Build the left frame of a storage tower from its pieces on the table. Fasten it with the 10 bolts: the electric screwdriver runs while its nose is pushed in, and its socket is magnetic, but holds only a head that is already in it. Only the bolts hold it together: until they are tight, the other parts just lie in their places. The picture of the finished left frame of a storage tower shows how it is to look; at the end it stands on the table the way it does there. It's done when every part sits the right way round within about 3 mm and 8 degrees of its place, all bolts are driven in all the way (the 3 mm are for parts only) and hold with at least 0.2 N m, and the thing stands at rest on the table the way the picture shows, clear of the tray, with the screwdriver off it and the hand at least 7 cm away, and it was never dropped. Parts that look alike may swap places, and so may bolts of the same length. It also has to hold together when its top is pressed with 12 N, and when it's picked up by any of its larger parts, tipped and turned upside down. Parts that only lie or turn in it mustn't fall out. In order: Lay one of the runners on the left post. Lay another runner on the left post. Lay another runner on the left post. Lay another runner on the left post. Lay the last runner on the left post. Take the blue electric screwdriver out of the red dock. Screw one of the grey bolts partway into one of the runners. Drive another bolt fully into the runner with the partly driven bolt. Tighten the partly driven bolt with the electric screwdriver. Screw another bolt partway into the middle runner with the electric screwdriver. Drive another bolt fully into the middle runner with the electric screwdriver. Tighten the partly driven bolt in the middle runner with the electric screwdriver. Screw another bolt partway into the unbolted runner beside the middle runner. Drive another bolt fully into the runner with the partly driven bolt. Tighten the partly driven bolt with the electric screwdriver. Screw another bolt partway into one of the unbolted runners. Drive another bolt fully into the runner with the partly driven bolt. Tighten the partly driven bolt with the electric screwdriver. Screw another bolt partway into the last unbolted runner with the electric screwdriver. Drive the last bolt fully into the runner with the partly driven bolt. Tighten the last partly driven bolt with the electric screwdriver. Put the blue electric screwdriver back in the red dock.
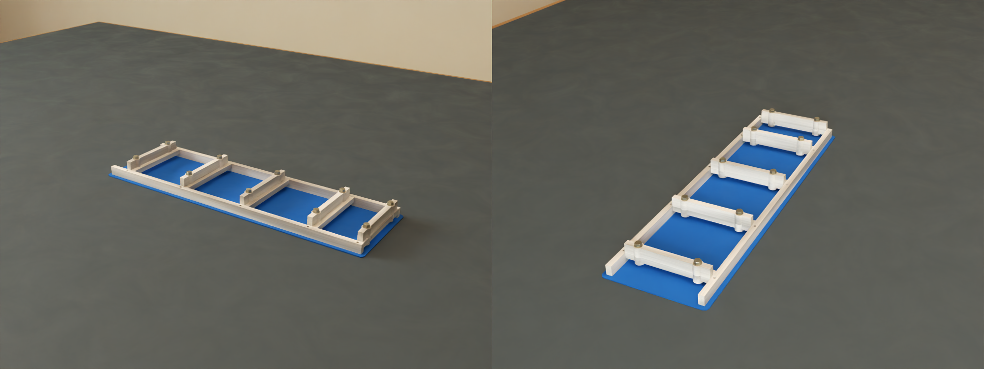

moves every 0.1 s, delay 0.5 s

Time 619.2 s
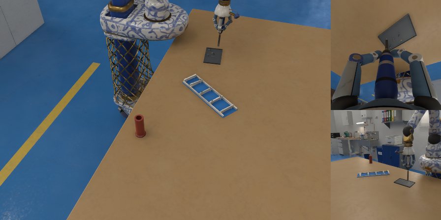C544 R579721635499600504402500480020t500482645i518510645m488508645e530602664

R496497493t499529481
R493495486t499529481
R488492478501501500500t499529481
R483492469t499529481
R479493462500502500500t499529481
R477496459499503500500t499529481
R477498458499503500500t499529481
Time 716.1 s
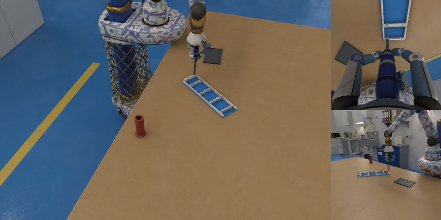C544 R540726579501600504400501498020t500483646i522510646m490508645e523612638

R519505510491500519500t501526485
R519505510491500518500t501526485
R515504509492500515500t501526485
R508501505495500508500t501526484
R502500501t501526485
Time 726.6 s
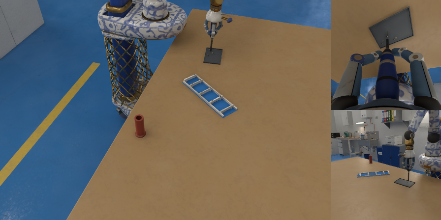C544 R568728635499600504408500461020t500483646i522510646m490508645e531601664

Rt502526484
Rt502526484
R500499500t502526484
Rt502526484
Rt502526484
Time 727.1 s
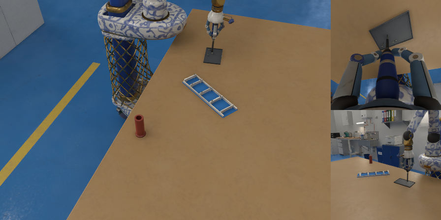C544 R570728633498600504408500461020t500483646i522510646m490508645e533602663

Rt502526484
R500500500t502526484
Rt502526484
R500501500t502526484
Rt502526484
Rt502526484
R500500500t502526484i460479470
Rt502526484
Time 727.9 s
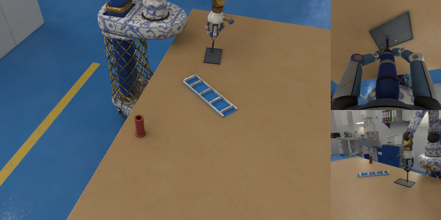C544 R570729633499600504408500461020t500483646i522510646m490508645e533602663

R500501500t502526484
Rt502526484
R500499500t502526484
Rt502526484
Rt502526484
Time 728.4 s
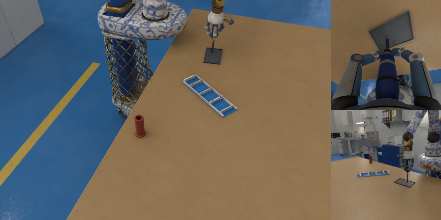C544 R570730633499600504408500461020t500483646i522510646m490508645e533603663

Rt502526484
Rt502526484
Rt502526484m532486473
Rt502526484
R500499500500498499500t502526484
R501500500500494499500t502526484
R503500501500489500500t502526484
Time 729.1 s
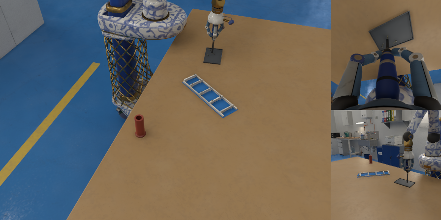C544 R570730633499600504408500461020t500483646i522510646m490508645e534603663

R504500502499485500500t502526484
R504500503499482500500t502526484
R504500503500481500500t502526484
R505500503501481500500t502526484
R505500503500481500500t502526484
R505500503500481500500t502526484
R505500503500481500500t502526484
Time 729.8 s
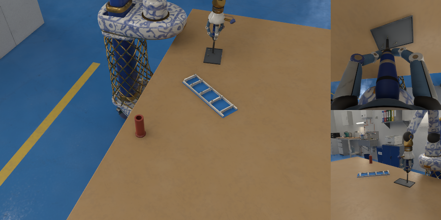C544 R571730634499600503414500449020t500483646i522510646m490508645e534603663

R505500502501481500500t502526484
R505500502500481500500t502526484
R505500502500482499500t502526484
R505500503500481499500t502526484
R505500503501481500500t502526484
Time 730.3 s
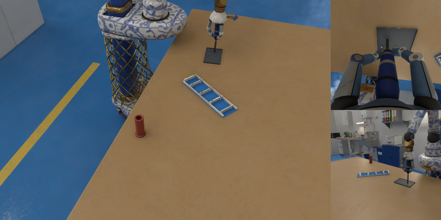C544 R573730635497600502437500422020t500483646i522510646m490508645e534603662

R505500502500481500500t502526484
R505500502500482500500t502526484
R505500502500481500500t502526484
R505500502501483500500t502526484
R504500501500487500500t502526484
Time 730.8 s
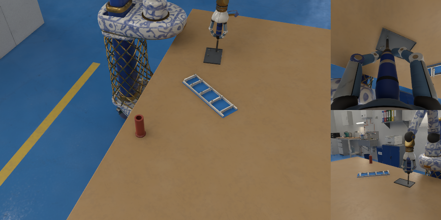C544 R576730637497600501467500406020t500483646i522510646m490508645e534603661

R502500501500492500500t502526484i460480470
R501500501t502526484
Rt502526484
Rt502526484
Rt502526484
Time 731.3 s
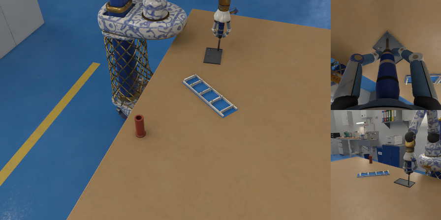C544 R578730637496600501497500400020t500483646i522510646m490508645e535604659

Rt502526484e502501504
Rt502526484
Rt502526484
Rt502526484
Rt502526484
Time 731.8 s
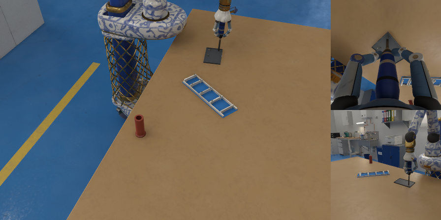C544 R579730638496600500507501400020t500483646i522510646m490508645e535604659

Rt502526484
Rt502526484
Rt502526484
Rt502526484
Rt502526485
Rt502526485
Rt502526484
Rt502526484
Rt502526484
Rt502526485
Rt502526485
Rt502526484
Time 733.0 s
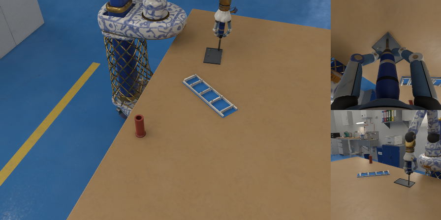C544 R579730638496600500507501400020t500484646i522510646m490508645e536604660

Rt502526484
R502500501500501500500t502526484
R503500502500502500500t502526484m532486474
R504500502t502525484i460479470
R504500502t502525484
R503500502t502526485
Rt502525485
Rt502525485
Rt502525485
Rt502525485
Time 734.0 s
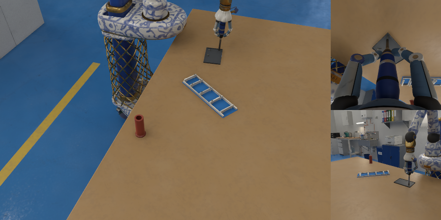C544 R580730638496600500505501400020t500484646i522510646m490508645e536605661

Rt502525485
Rt502525485
R501499500t502525485
R500498500t502525485
R498496498501501498500t502526485
R495494496503501496500t502526485
R491496493506500491500t502526484
R485498490510500487500t502526484
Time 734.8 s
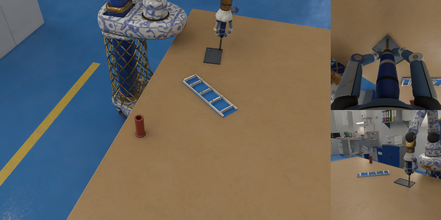C544 R581730639496600500505501400020t500484646i522510646m490508645e536605661

R479502486513500483500t502526484
R476505484514500480500t502526484e467498451
R474509482515500478500t502526484e466505443
R474512482516500477500t502526484
R475515482516501476500t502525484
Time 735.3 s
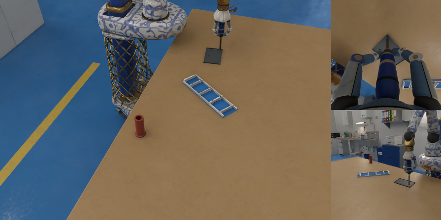C544 R578729637505600506505506400020t500483646i522510646m490508645e532603658

R477518484516501476500t502525484
R479520486516501476500t502525484e460548433
R481521487516501476500t502525485
R484521489514500479500t502525485
R487520491512500482500t502525485
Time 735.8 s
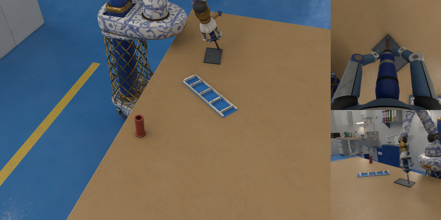C544 R567733630540587529511528404019t500484646i522510646m490508645e515603632

R492517495509500488500t502525485
R495513497505501493500t502525485
R498507499502501496500t502525485
R499503499t502525485
R500501500t502525485
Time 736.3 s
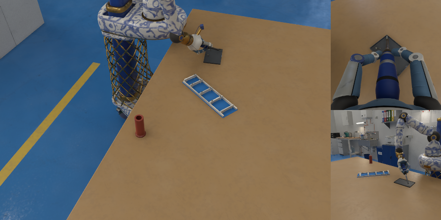C544 R558741624568557546523543413019t500484646i522510646m490508645e494628600

Rt502525485
Rt502525485
Rt502525485
Rt502525485
Rt502525485
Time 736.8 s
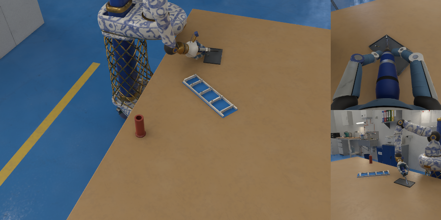C544 R556747622576543550529547416019t500484646i522510646m490508645e488642592

Rt502525485i460480470
Rt502525485
Rt502525485
Rt502525485
Rt502525485
Rt502525485
R499500500t502525485
R499502500t502525485
R500502500t502525485
Rt502525485
Rt502525485
Rt502525485
Rt502525485
Rt502525485
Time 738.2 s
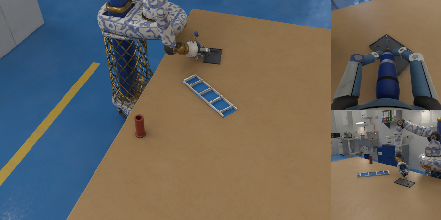C544 R556748622575543550528547416019t500484646i522510646m490508645e488642592

Rt502525485
Rt502525485
Rt502525485
Rt502525485
Rt502525485
Rt502525485
Rt502525485
Rt502525485
Rt502525485
Rt502525485
Rt502525485
Rt502525485 B500501500
Rt502525485 B501504500
Rt502525485 B502506500
Rt502525485 B503507500
R500500500500499501500t502525485 B502505500
Rt502525485
Rt502525485 B501502500
Rt502525485 B502503500
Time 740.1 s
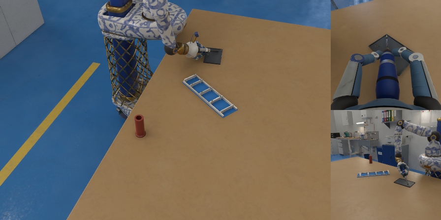C544 R556748623576543550529547416019t500484646i522510646m490508645e489643592

Rt502525485
Rt502525485
Rt502525485
Rt502525485
Rt502525485
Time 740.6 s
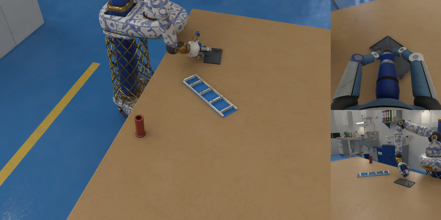C544 R558748625575543550529547417019t500484646i522510646m490508645e491643594

Rt502525485
Rt502525485
Rt502525485
Rt502525485
Rt502525485
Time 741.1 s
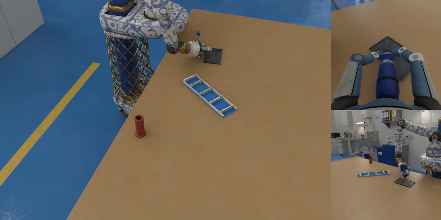C544 R558748625575543550529547417019t500484646i522510646m490508645e491643594

Rt502525485
Rt502525485
Rt502525485
R500499501500501500500t502525485
R500499502t502525485
R499500502500502501500t502525485m532485474
R500500502503503503500t502525485
R500499502509506506500t502525485
R501499501513507509500t502525485
R501499501514508510500t502525485
R501499501515508510500t502525485
R500499502515508510500t502525485
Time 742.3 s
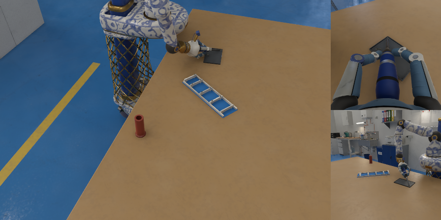C544 R558748625576543549528547416019t500484646i522510646m490508645e490643594

R500499501515508510500t502525485
R501499501515508510500t502525485
R501499501514508510500t502525485
R501499501514508510500t502525485
R501499501514508510500t502525485
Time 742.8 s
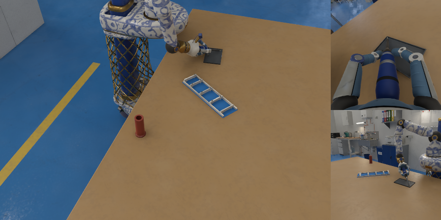C544 R558747626576542549508569429019t500484646i522510646m490508645e493642595

R500499501514508509500t502525485
R500499501515508510500t502525485
R501499501515508510500t502525485
R501499500514508510500t502525485
R501499501514508510500t502525485
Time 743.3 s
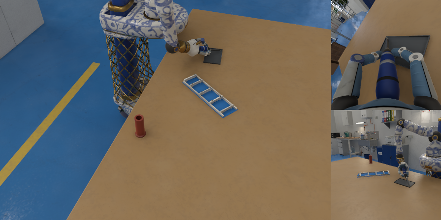C544 R558747626576541550486586450019t500484646i522510646m490508645e497641595

R501499501514508510500t502525485
R501499500514508510500t502525485
R501498500514508510500t502525485
R501498500514508510500t502525485
R501499501514508509500t502525485
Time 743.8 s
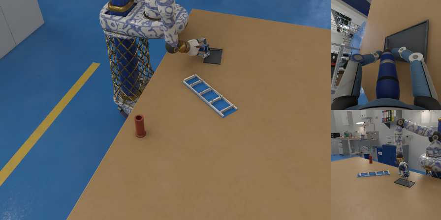C544 R559746626577540550466591478019t500484646i522510646m490508645e499641595

R501499500515508509500t502525485
R501498500515508510500t502525485
R501498500514508510500t502525485
R501499500514508509500t502525485
R501499500514508509500t502525485
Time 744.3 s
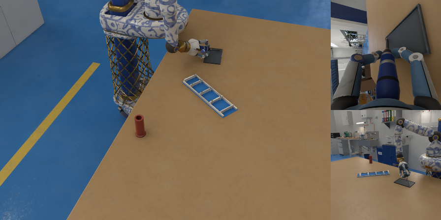C544 R559746626577540549450586508019t500484646i522510646m490508645e502640596

R501499500514508510500t502525485
R501498500514508510500t502525485
R501498500511506507500t502525485
Rt502525485
R501498500501501501500t502525485
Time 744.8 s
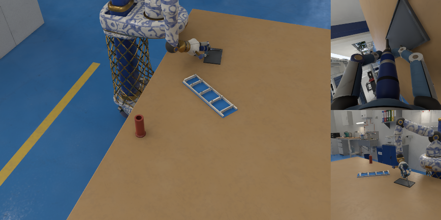C544 R560746626578539549441571538019t500484646i522510646m490508645e505640597

Rt502525485
Rt502525485
Rt502525485
Rt502525485
R500499501t502525485
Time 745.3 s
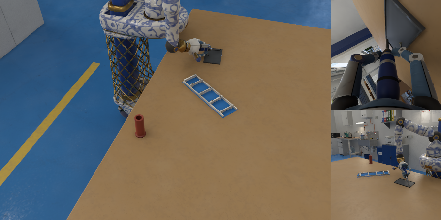C544 R560745626578539548438556555019t500484646i522510646m490508645e506640597

Rt502525485
Rt502525485e506500501
R500500499t502525485
R499500499t502525485
R497499498t502525485
R496497497t502525485
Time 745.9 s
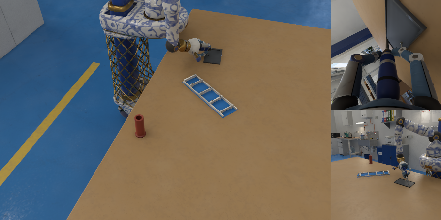C544 R560745626579539548438556556019t500484646i522510646m490508645e506639597

R496495495t502525485
R495493494t502525485
R496489493497499502500t502525485
R499485494493498505500t502525485
R504480499488496508500t502525485
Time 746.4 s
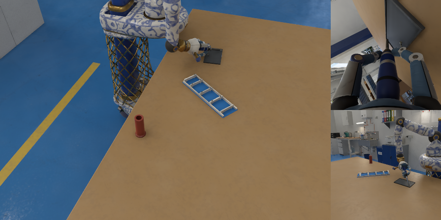C544 R560745626579539548438556556019t500484646i522510646m490508645e508639597

R509477504484495511500t502525485
R513476508481493514500t502525485
R515476510479492516500t502525485
R517477512479490517500t502525485
R518478512480489517500t502525485
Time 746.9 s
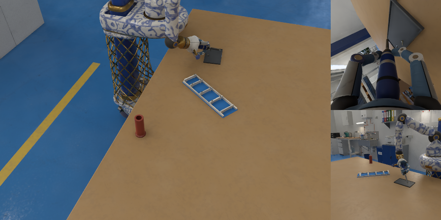C544 R558739622576546547434556551019t500484646i522510646m490508645e508632601

R519481512481489518500t502525485
R520483513481489518500t502525485
R521485513482488518500t502525485
R522487513483488519500t502525485
R521490512485489518500t502525485
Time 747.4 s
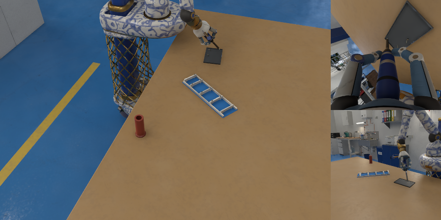C544 R565729627552578534415547522019t500484646i522510646m490508645e516606628

R519494511487490516500t502525485m531485474
R513497507491492513500t502525485
R508498504494495509500t502525485
R504499502t502525485
Rt502525485
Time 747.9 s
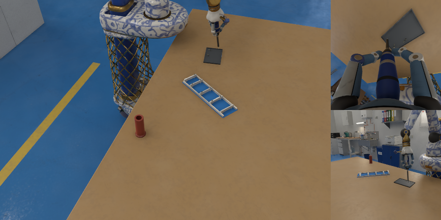C544 R573722633521596517403522494019t500484646i522510646m490508645e522597654

Rt502525485
Rt502525485
Rt502525485
Rt502525485
Rt502525485
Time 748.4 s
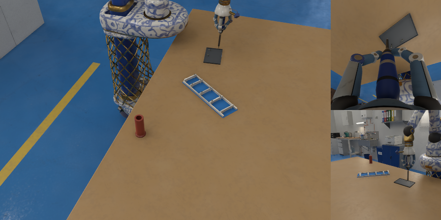C544 R579720636500600504402501481019t500484646i522510646m490508645e530599663

Rt502525485
Rt502525485
Rt502525485
Rt502525485
Rt502525485
Rt502525485
Rt502525485
Rt502525485
Rt502525485
Rt502525485
Rt502525485
Rt502525485
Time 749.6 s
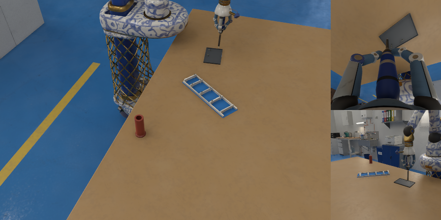C544 R579720636500600504402501481019t500484646i522510646m490508645e531599663

Rt502525485
Rt502525485
Rt502525485
Rt502525485
Rt502525485
Rt502525485
Rt502525485
Rt502525485
Rt502525485
Rt502525485
Rt502525485
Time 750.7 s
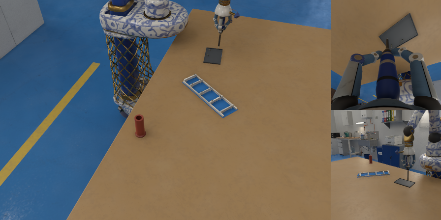C544 R579720636500600504402501481019t500484646i522510646m490508645e531599663

R498498498t502525485
R495497494t502525485
R489496488t502525485i460480469
R483495479500501500500t502525485
R477494470500503500500t502525485
R472494464500505501500t502525485
R470496461499506501500t502525485
R470498460499507500500t502525485
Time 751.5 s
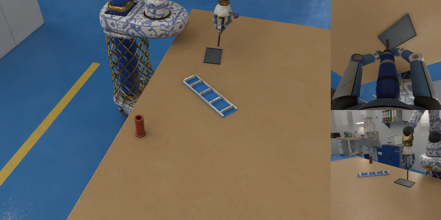C544 R578720634500600504402501481019t500484646i522510646m490508645e530599662

R470499460499507500500t502525485
R470500459500508500500t502525485
R470499459500508500500t502525485
R470499458499508500500t502525485
R470498459499507501500t502525485
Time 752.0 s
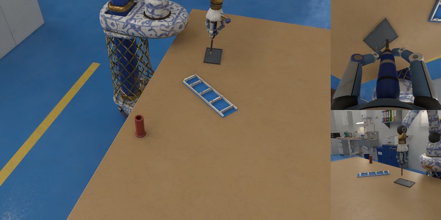C544 R564718618500600504401501488019t500484646i522510646m490508645e525598658

R470498458499508501500t502525485
R470499460499508500500t502525485
R472500464499507500500t502525485e494508479
R475501470500505500500t502525485
R482503477499504500500t502525485m532486474
